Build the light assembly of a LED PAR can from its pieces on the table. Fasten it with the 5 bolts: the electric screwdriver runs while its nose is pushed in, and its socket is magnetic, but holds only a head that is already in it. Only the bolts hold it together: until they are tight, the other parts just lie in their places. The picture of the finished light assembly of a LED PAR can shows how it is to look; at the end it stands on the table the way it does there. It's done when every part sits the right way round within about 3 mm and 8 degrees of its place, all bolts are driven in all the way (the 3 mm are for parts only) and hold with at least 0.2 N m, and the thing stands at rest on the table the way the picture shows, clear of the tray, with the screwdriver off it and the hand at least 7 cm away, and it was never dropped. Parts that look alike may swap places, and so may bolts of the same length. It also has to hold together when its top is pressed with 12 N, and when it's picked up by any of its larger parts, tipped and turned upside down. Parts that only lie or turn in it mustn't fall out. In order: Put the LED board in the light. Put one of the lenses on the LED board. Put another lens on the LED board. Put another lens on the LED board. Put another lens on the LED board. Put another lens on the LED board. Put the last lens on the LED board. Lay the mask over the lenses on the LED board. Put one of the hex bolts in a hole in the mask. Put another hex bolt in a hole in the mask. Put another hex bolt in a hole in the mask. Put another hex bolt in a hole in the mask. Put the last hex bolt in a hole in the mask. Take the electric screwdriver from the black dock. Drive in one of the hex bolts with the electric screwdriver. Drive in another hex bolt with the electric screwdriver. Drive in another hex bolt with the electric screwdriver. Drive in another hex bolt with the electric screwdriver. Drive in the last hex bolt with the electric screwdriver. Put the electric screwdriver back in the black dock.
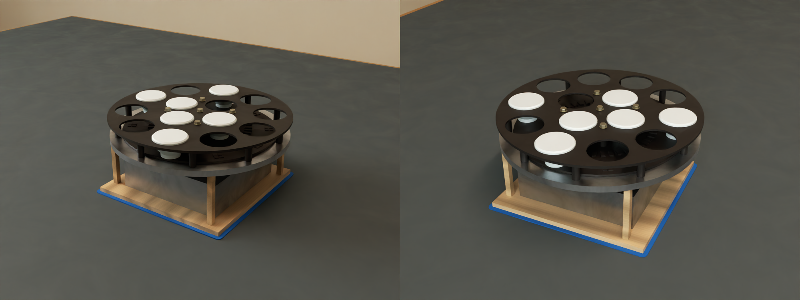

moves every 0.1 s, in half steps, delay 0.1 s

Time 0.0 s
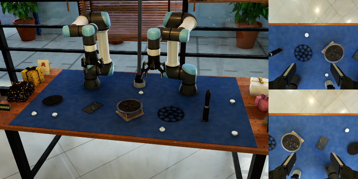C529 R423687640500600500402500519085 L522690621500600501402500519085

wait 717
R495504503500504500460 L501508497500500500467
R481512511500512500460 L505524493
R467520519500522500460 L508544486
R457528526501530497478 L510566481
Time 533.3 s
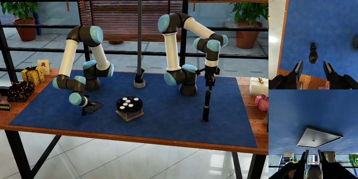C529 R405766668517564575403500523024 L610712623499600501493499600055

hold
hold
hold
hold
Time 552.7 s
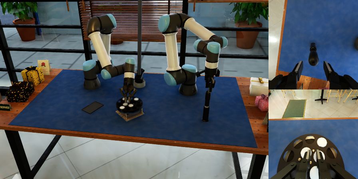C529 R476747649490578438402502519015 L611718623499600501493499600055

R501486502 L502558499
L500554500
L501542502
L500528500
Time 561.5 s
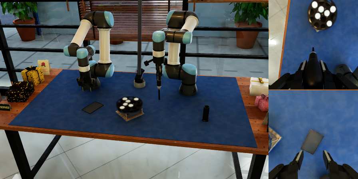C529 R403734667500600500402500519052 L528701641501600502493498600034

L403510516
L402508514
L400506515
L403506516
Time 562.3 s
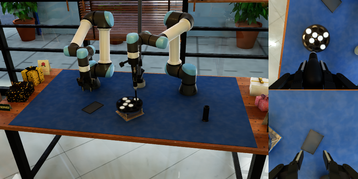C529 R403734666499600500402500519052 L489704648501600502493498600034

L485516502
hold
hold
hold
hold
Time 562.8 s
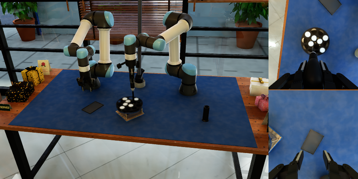C529 R403734667500600499402500519052 L486707649500600502493498600034

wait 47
L499502498
L498510497
L500510496
L501504497
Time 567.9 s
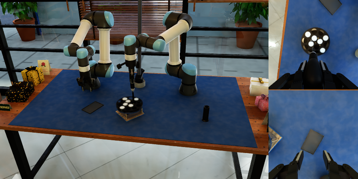C529 R403734666500600499402500519052 L486709648501600502493498600034

hold
hold
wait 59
L498502501
L498506501
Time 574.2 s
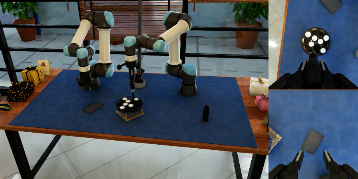C529 R403734666500600499402500519052 L486709648500600502493498600034

L500510500
L500510500
L500510500
L500508500
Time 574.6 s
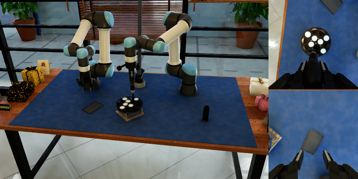C529 R403734667500600499402500519052 L486711648500600502493498600034

L500510500
hold
hold
L502508499
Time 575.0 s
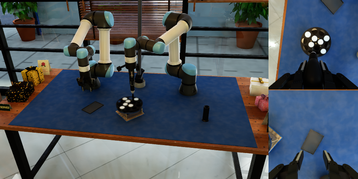C529 R403734667500600499402500519052 L486712648500600502493498600034

L502510499
hold
L501508502
hold
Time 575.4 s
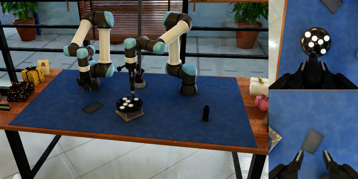C529 R403734667500600499402500519052 L486712648500600502493498600034

L501510502
L500510500
hold
hold
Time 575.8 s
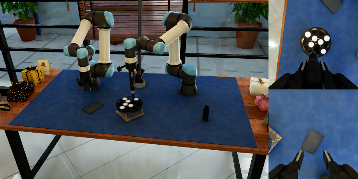C529 R403734667500600499402500519052 L486712648500600502493498600034

hold
hold
hold
hold
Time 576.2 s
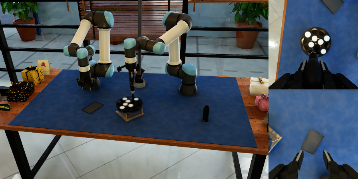C529 R403734667500600499402500519052 L486712648500600502493498600034

hold
hold
hold
hold
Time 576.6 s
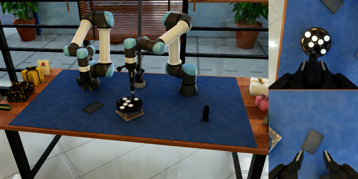C529 R403734667500600499402500519052 L486712648500600502493498600034

hold
hold
hold
hold
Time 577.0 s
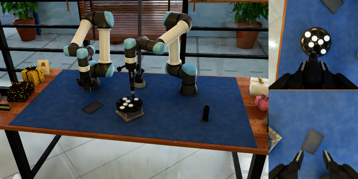C529 R403734667500600499402500519052 L486712648500600502493498600034

hold
L500508500
hold
L500510500
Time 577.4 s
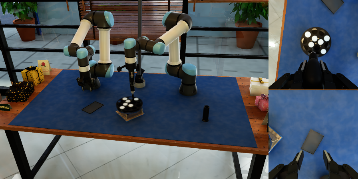C529 R403734667500600499402500519052 L486713648500600502493498600034

hold
hold
hold
L501510502
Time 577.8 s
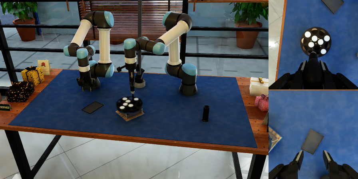C529 R403734667500600499402500519052 L486713648501600502493498600034

hold
hold
hold
hold
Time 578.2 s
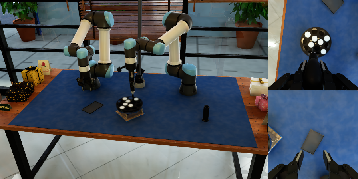C529 R403734667500600499402500519052 L486713648500600502493498600034

L502510499
hold
L500508500
hold
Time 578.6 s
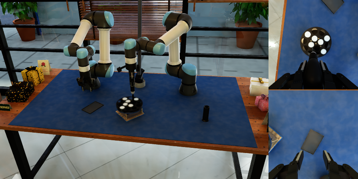C529 R403734667500600499402500519052 L486713648500600502493498600034

hold
L500510500
hold
hold
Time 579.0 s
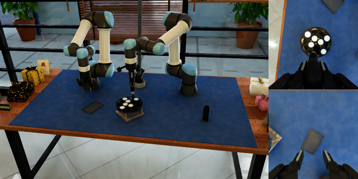C529 R403734667500600499402500519052 L486714648500600502493498600034

hold
hold
L500510500
hold
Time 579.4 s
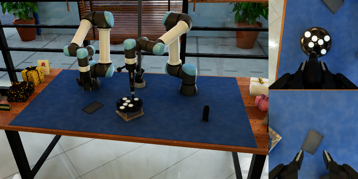C529 R403734667500600499402500519052 L486714648500600502493498600034

hold
hold
hold
hold
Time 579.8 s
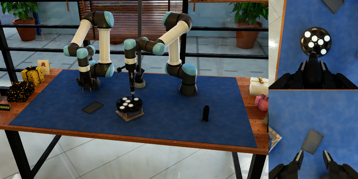C529 R403734667500600499402500519052 L486714648501600502492498600034

hold
hold
hold
hold
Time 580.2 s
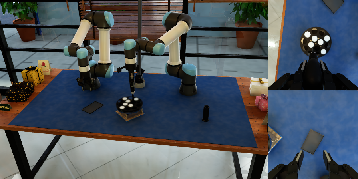C529 R403734667500600499402500519052 L486714648501600502493498600034

L502504499
L502488499
L493474504
L468472516
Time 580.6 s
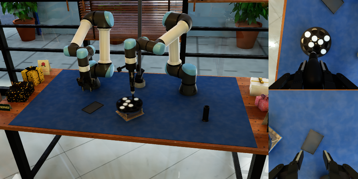C529 R403734667500600499402500519052 L486712648500600502493498600034

L446476526
L438486528
L445496524
L461506517
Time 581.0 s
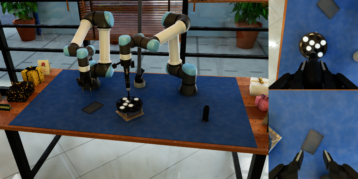C529 R403734666500600500402500519052 L474708653501600501493499600034

L478508510
hold
hold
hold
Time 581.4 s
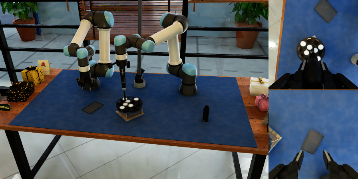C529 R403734667500600499402500519052 L470709655501600502493498600034

hold
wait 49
L498498501
hold
L499498503
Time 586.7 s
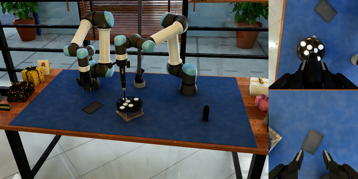C529 R403734667500600499402500519052 L470709655501600502493498600034

hold
hold
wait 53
L500502500
L497506499
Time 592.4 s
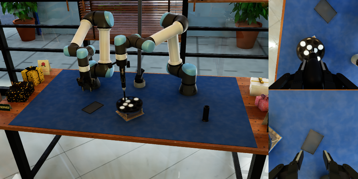C529 R403734666500600499402500519052 L470709655501600502493498600034

L497510499
L500510500
L501510502
L500510500
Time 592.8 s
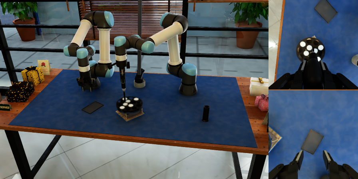C529 R403734667500600499402500519052 L470711655501600502493498600034

hold
hold
L502508499
hold
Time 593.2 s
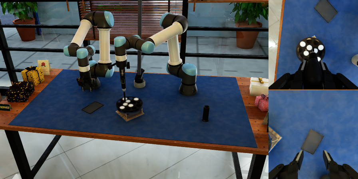C529 R403734667500600499402500519052 L470712655501600502493498600034

L500506500
L500508500
hold
L500508500
